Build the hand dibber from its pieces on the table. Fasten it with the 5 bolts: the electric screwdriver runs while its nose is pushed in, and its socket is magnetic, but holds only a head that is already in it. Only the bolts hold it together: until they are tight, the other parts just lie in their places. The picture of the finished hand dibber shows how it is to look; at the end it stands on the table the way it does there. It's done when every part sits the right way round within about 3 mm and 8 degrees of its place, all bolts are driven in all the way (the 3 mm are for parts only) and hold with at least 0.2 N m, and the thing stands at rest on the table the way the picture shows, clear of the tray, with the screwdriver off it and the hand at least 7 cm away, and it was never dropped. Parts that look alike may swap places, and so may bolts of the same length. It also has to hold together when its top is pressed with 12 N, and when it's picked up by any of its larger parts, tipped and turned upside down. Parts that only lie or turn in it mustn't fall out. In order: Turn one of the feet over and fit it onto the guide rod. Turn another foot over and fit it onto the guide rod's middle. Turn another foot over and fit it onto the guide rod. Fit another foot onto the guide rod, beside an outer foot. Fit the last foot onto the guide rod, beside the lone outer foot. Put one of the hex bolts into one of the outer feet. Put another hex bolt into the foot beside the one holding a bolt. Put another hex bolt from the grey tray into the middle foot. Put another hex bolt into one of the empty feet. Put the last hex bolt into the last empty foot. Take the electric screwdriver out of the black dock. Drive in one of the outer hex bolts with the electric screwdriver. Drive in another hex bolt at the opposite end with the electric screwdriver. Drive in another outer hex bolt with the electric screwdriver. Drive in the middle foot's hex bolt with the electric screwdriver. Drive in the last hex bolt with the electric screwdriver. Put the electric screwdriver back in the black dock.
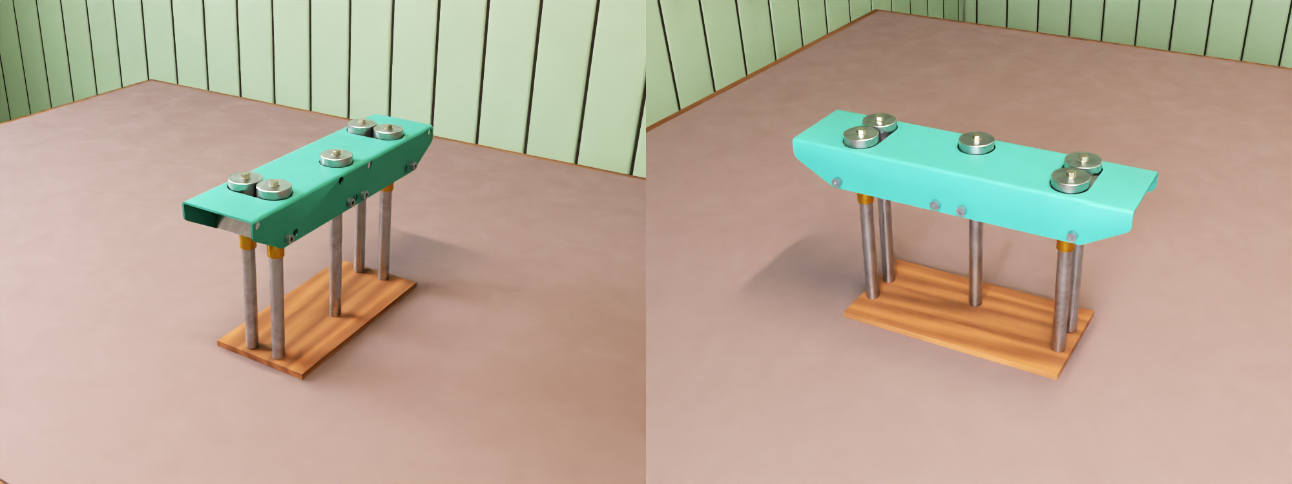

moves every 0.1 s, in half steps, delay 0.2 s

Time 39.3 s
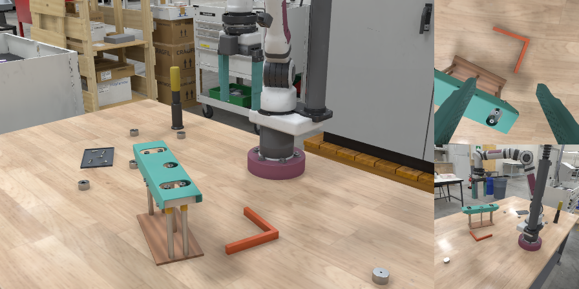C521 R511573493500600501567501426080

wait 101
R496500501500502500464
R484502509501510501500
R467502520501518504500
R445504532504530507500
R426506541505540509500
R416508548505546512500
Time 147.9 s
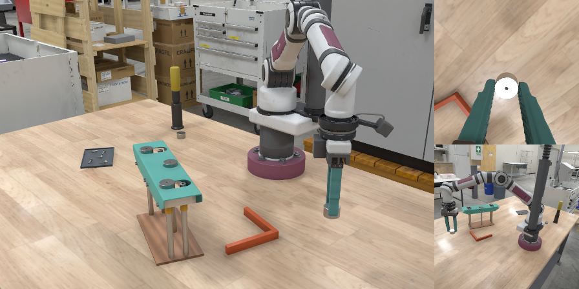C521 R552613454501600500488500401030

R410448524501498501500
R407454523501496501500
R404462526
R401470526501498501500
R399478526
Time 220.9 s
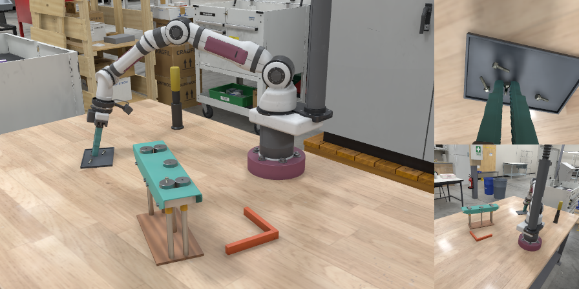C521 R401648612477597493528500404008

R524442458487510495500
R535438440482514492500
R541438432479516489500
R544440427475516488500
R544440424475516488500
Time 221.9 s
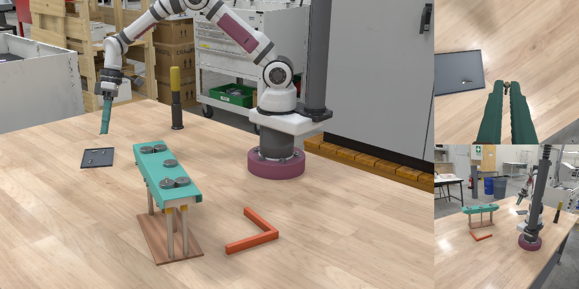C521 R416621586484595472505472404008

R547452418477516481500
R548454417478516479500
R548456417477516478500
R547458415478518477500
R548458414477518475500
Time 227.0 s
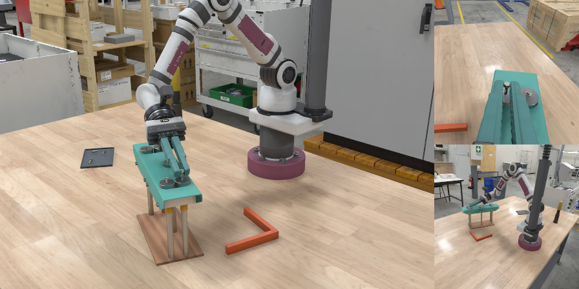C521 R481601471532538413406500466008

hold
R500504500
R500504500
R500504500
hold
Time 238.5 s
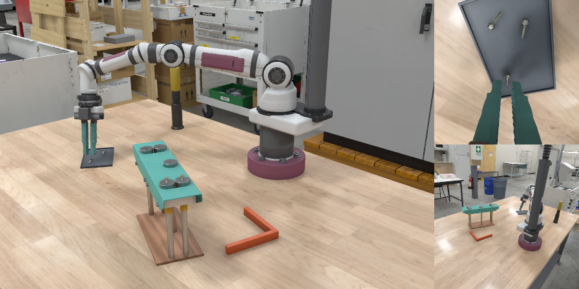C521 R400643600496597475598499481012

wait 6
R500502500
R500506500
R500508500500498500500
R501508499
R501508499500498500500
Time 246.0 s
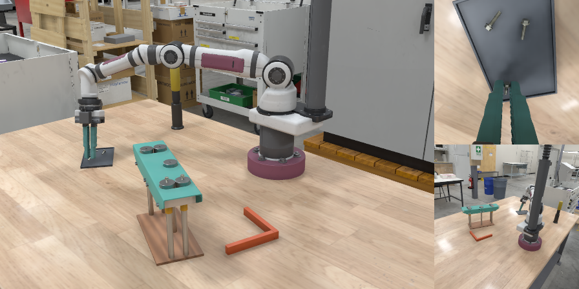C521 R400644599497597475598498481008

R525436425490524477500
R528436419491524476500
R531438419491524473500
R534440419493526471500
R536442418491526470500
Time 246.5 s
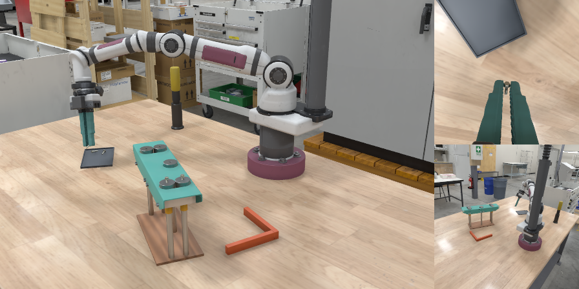C521 R405628582507595469591481464008

R538444418493526469500
R541444418495526469500
R543444417498526466500
R546448417499526463500
R550452415500528462500
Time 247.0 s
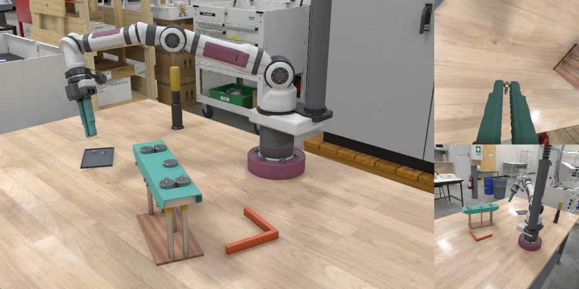C521 R413615564521590462575460447008

R554454417503528462500
R555456419506526459500
R558460419507526458500
R561466419509526456500
R564470419513526455500
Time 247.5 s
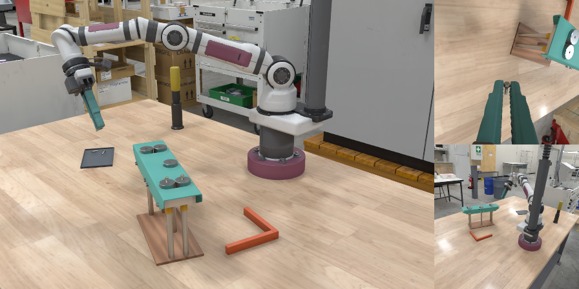C521 R426600541539581456541442430008

R565472420514524454500
R569478422517524454500
R572482425520524451500
R575488428524522450500
R575494431527520450500
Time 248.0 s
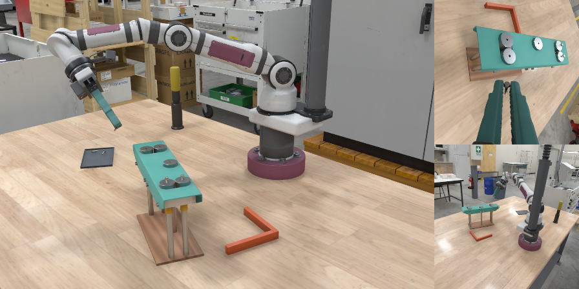C521 R442593520558568455501444417008

R576500432530520453500
R579508435533518453500
R576514441533516453500
R568522447533514456500
R554528458525510466500
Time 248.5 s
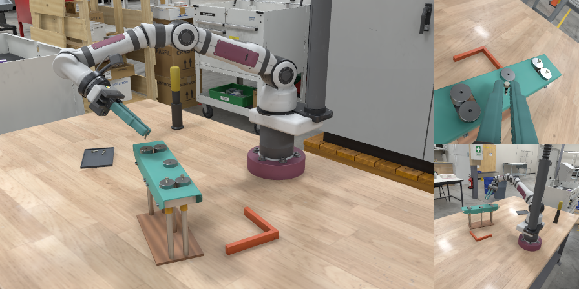C521 R462592502575551458467474409008

R532532476515506481500
R513526491506504492500
R503514497
hold
hold
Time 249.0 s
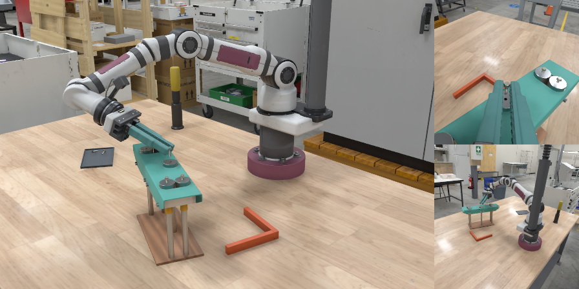C521 R473598494583539460457500410008

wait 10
R500502500
R500504500
R500506500
R500506500
R499506499
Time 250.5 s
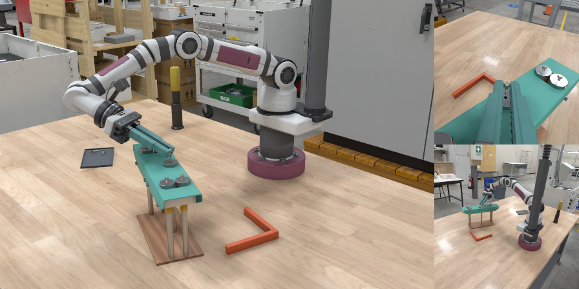C521 R473599494583539460457500410008

R499506499
R500506500
hold
R499504501
R500506500
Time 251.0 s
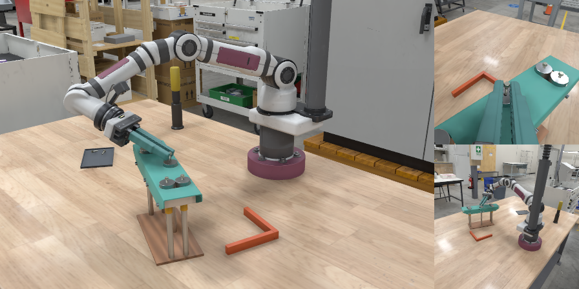C521 R473601494583539460457500410008

R500506500
R500504500
R500504500
R500506500
R500506500
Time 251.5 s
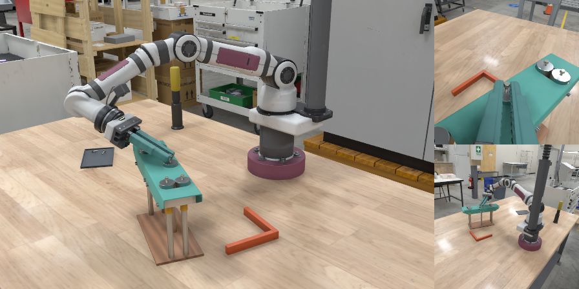C521 R473602494583539460457500410008

R500506500
R500500500
hold
hold
hold
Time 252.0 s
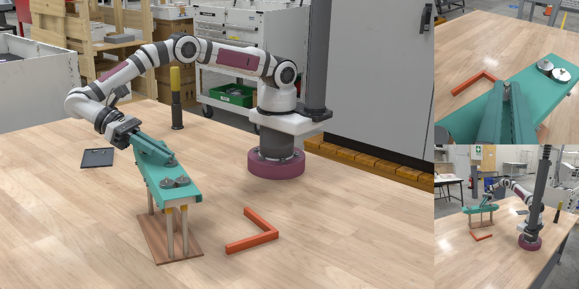C521 R473603494583538460457500410008

hold
hold
R500500500500500500515
R500500500500500500510
hold
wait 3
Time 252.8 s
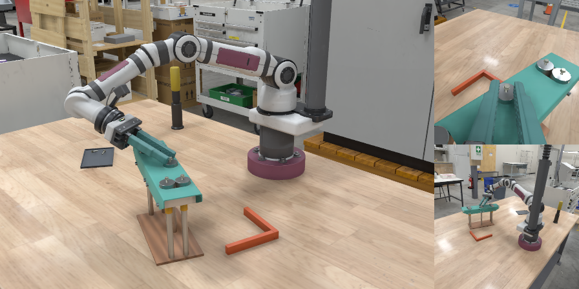C521 R473603494583539460457500410018

hold
hold
hold
hold
hold
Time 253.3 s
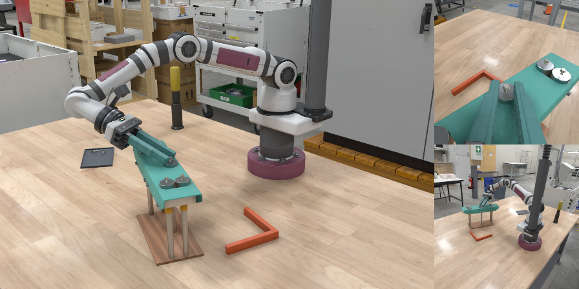C521 R473603494583539460457500410018

hold
hold
hold
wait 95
R499496501
R496484504503500500500
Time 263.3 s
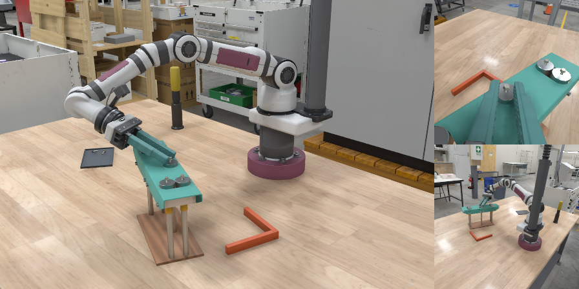C521 R473603494583539460457500410018

R491470514506504500494
R477462537513510505500
R462462562520516506500
R452468580527522508500
R449474589529524508500
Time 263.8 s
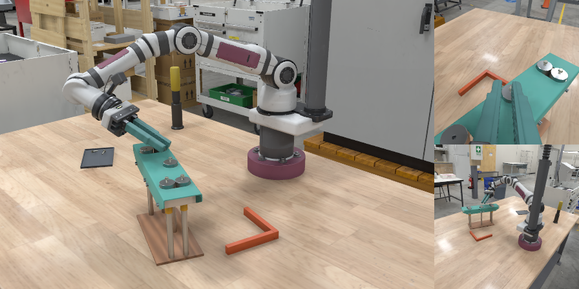C521 R470596499580543459452505412012

R447482590531526510500
R446488591531526510500
R444494593529528508500
R444498593529530508500
R446504591529532508500
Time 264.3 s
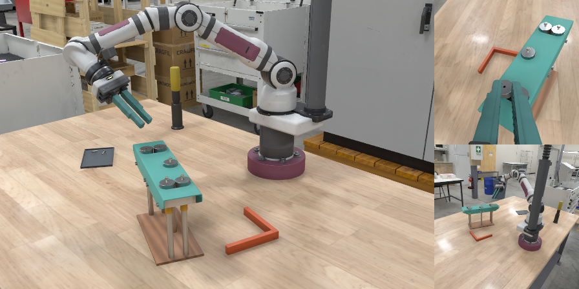C521 R456591522566560454432521429012

R447508590529532508500
R446512589528532507500
R446516589528534507500
R446520589527534508500
R447524590527534508500
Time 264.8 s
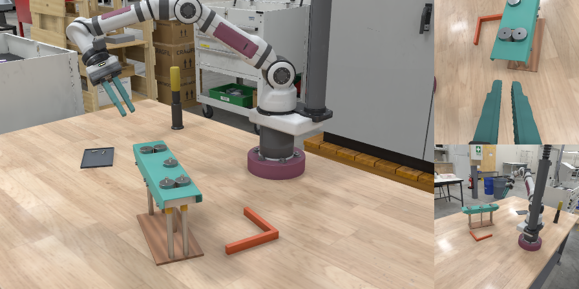C521 R442592545549574454414530458012

R447528587527536508500
R447534587524536508500
R447538584522536509500
R447542584522536509500
R447544584521538508500
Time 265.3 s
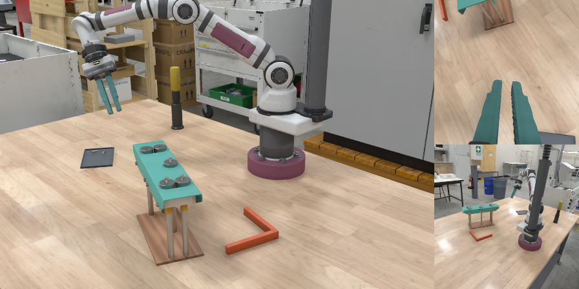C521 R429599567530586459405530493012

R449546583521538508500
R449548580519536509500
R448552579519536509500
R450556579518536511500
R452558577518536511500
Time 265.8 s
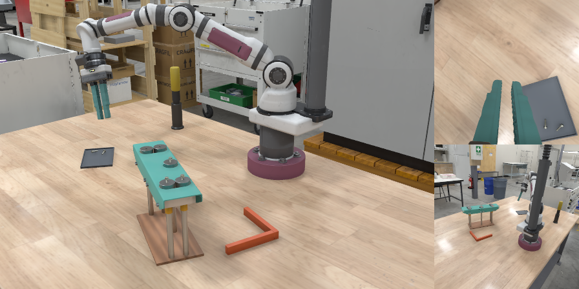C521 R416611588513594468407523528012

R455562575517536509500
R453564573515534510500
R455566572515534510500
R458568569515532510500
R462570559512528510500
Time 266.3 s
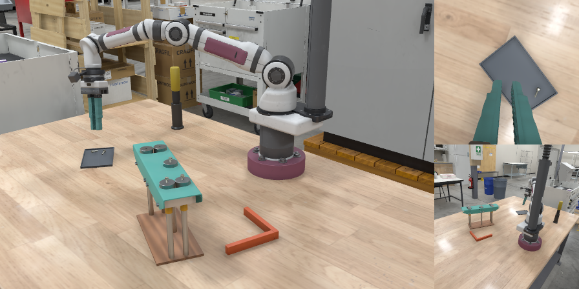C521 R405626607498598479419511558012

R469566548511524509500
R479556530
R488540514503506503500
R494522503
hold
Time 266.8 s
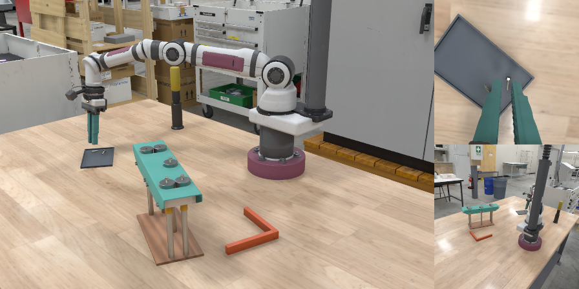C521 R398642619490599488431502573012

R497502500501500501500
R499500501
hold
hold
hold
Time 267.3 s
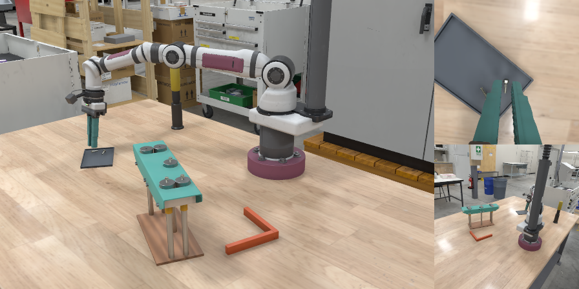C521 R397644619489599489432501573012

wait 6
R500502500
R500506500
R500508500500498500500
R500508500
R503508500
R503508500
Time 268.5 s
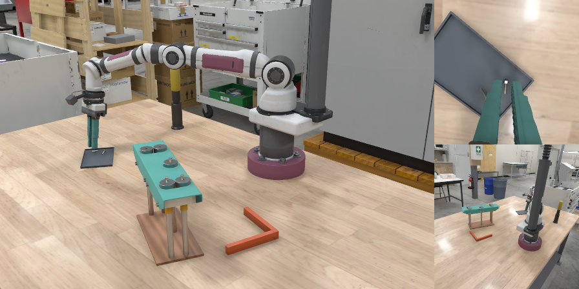C521 R397645619489599489431501573012

R500508500
R500508500500498500500
R500508500
R500508500
R500506500
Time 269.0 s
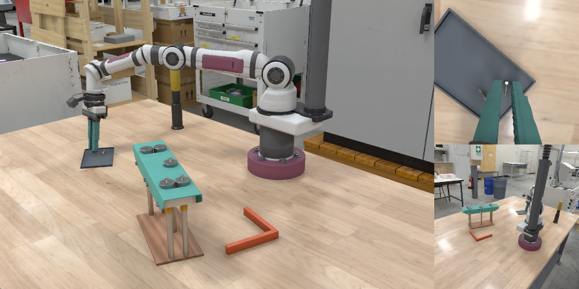C521 R398647619490599489431501572012

R500506500
R500506500
R500506500
R500504500
R500506500
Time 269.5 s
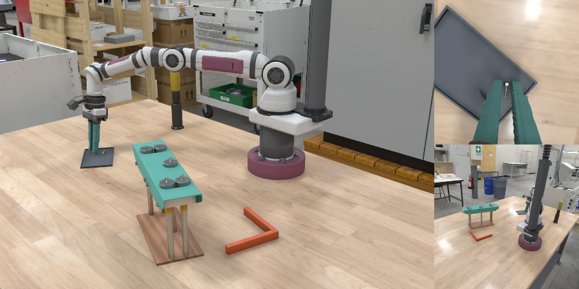C521 R398649619490599489431501572012

R500500500
hold
hold
hold
hold
hold
R500500500500500500488
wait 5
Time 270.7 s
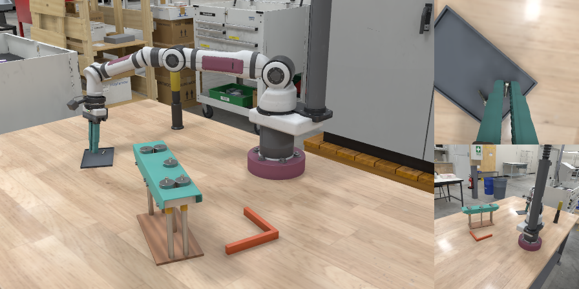C521 R398649619490599489431501572008

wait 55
R499498499
R500486497
R503470492497498500500
R511450474492492497500
R522440453487486495500
R529436435482480492500
R533434423478476491500
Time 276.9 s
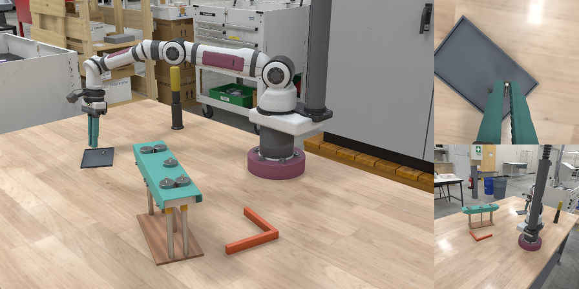C521 R399641616491598485428504569008

R534436419476476489500
R536438418475476491500
R540440417473474492500
R543442417473474492500
R543446417473476492500
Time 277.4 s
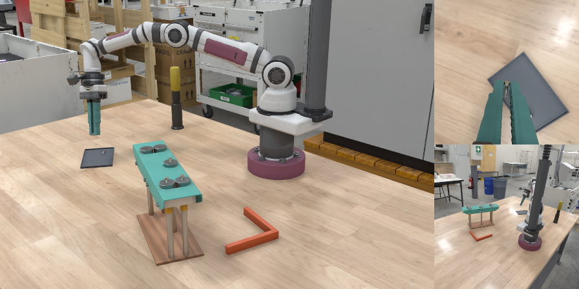C521 R407625596501594466417520552008

R543448417472476493500
R547448415470476495500
R548446417469476496500
R550448418468478497500
R548452417466478499500
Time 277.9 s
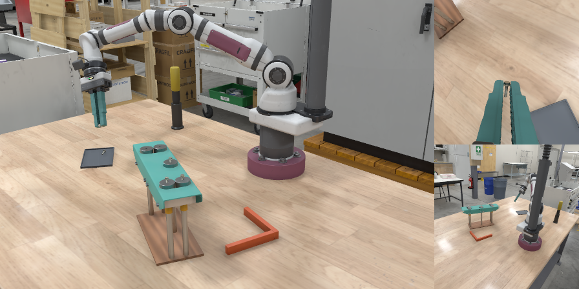C521 R418611575514584447409532527008

R550456415463478499500
R550458415463480499500
R551460417463482501500
R551462420462482503500
R553466418457484504500
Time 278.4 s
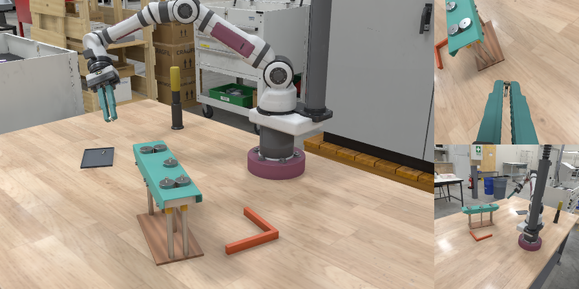C521 R430599554525565428407536500008

R554470417456486505500
R555476416453490508500
R555482419452494510500
R555492419449498512500
R554502420447504516500
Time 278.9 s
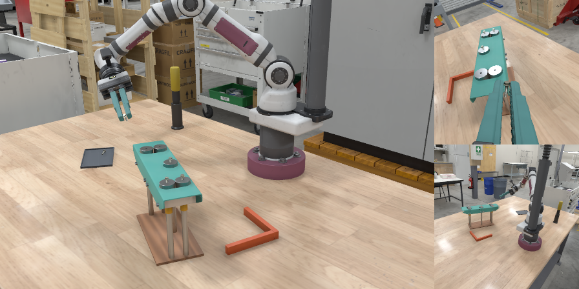C521 R444592532531537412406526478008

R551518428448508518500
R543532441454512515500
R527538464471510510500
R512536483488506505500
R504522496
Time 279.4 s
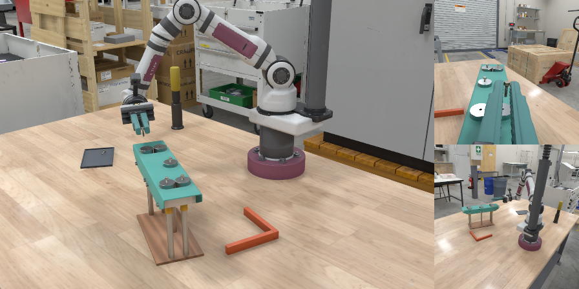C521 R456594516524503403403504477008

R501508499500500500500
R500502500
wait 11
R500502500
R499504501
R499506501
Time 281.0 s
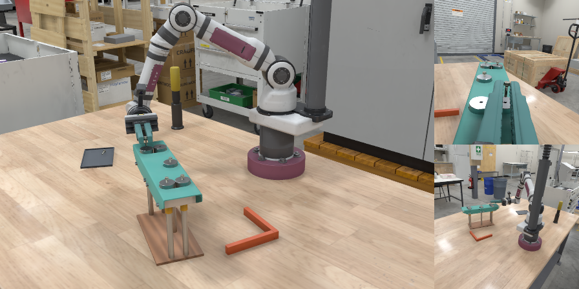C521 R457599514521498402402501479008

R499506501
R500504500
R500504500
R500504500
R500504500
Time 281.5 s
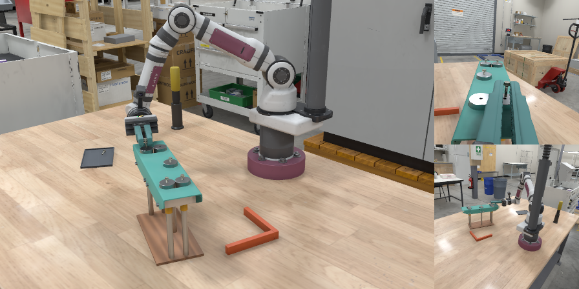C521 R457600514521498402402501479008

R500506500
hold
R500504500
R500504500
R500506500
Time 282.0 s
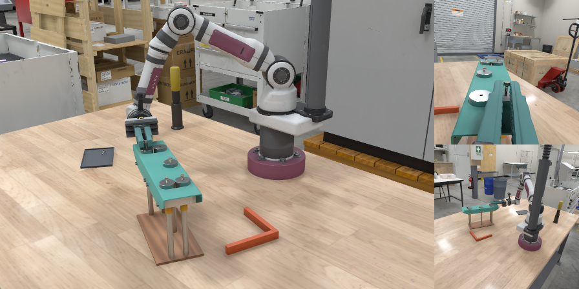C521 R457601514521498402402501479008

R500506500
R500506500
R500500500
hold
hold
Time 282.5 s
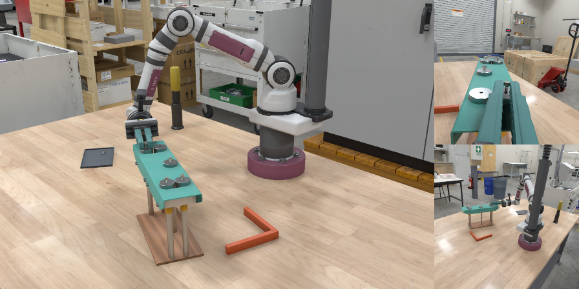C521 R457602514521497402402501479008

hold
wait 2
R500500500500500500514
R500500500500500500510
hold
hold
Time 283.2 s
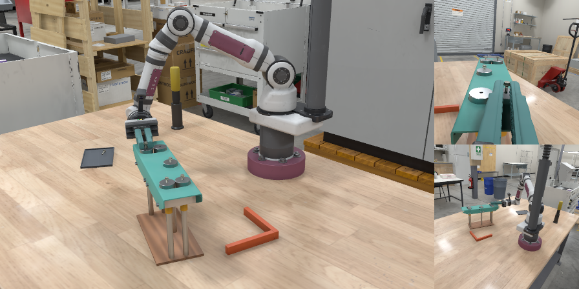C521 R457602514521498402402501479008

hold
hold
hold
hold
hold
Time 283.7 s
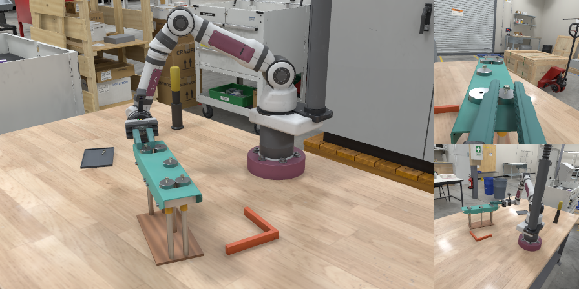C521 R457602514521498402402501479019

hold
hold
hold
hold
hold
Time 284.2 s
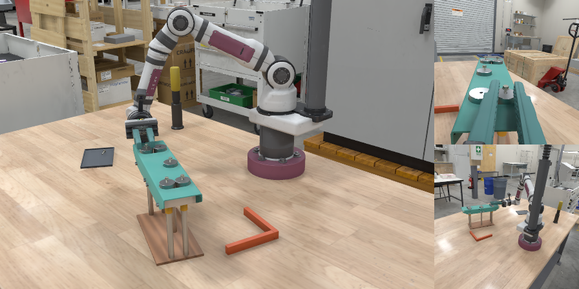C521 R457602514521498402402501479019

hold
hold
hold
hold
hold
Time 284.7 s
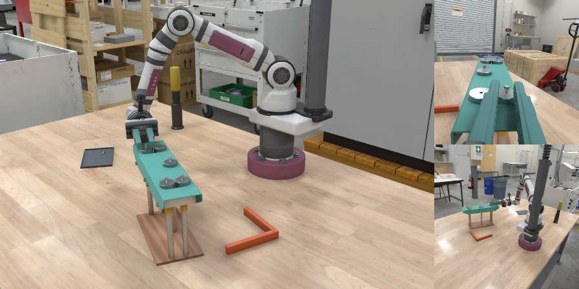C521 R457602514521498402402501479019

hold
hold
hold
hold
hold
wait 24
